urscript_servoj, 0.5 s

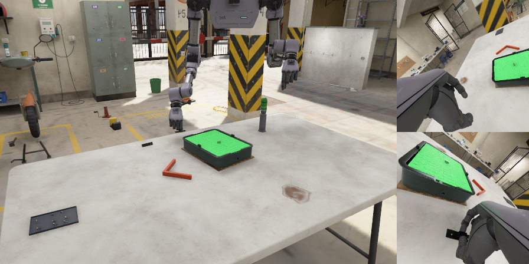R joints -12 5 79 19 -32 -22, 366 -283 41, 0 0 -100, 98 19 0, 0, tips 15 36 109, 22 55 109, 5 44 70, -11 41 62, -27 38 57. L joints -14 7 130 11 -74 -4, 399 270 319, 9 -2 -100, -98 17 -9, 18, tips 15 -23 124, 23 -70 126, 5 -44 74, -11 -40 66, -27 -38 59. Torso joints 676. Base. Camera 1881 13 641, -92 -11 -37, -12 99 -1
servoj([-0.2063, 0.0815, 1.3806, 0.3288, -0.5520, -0.3816]) # right
rq_move(255) # right
set_thumb([0.015, 0.036, 0.109]) # right
set_index([0.022, 0.055, 0.109]) # right
set_middle([0.005, 0.044, 0.070]) # right
set_ring([-0.011, 0.041, 0.062]) # right
set_little([-0.027, 0.038, 0.057]) # right
servoj([-0.2496, 0.1234, 2.2773, 0.1912, -1.2913, -0.0757]) # left
rq_move(206) # left
set_thumb([0.015, -0.023, 0.124]) # left
set_index([0.023, -0.070, 0.126]) # left
set_middle([0.005, -0.044, 0.074]) # left
set_ring([-0.011, -0.040, 0.066]) # left
set_little([-0.027, -0.038, 0.059]) # left
set_torso([0.676])
set_base([0.000, 0.000, 0.0000])

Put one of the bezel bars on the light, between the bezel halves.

servoj([-0.2257, 0.0812, 1.5646, 0.3452, -0.6525, -0.3576]) # right
rq_move(254) # right
set_thumb([0.017, 0.039, 0.107]) # right
set_index([0.022, 0.053, 0.108]) # right
set_middle([0.005, 0.044, 0.069]) # right
set_ring([-0.011, 0.041, 0.061]) # right
set_little([-0.027, 0.039, 0.055]) # right
rq_move(207) # left
set_thumb([0.014, -0.023, 0.124]) # left
set_index([0.022, -0.069, 0.126]) # left
